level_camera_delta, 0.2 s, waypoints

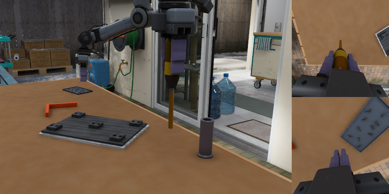R -320 318 1549, -5 99 -15, -8 15 99, 6. L 60 107 666, 0 100 0, -36 0 93, 36. Base. Camera 400, 0 26 97, 100 -1 0

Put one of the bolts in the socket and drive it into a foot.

R495500520497530495502 L500499501500500500490 B500500500
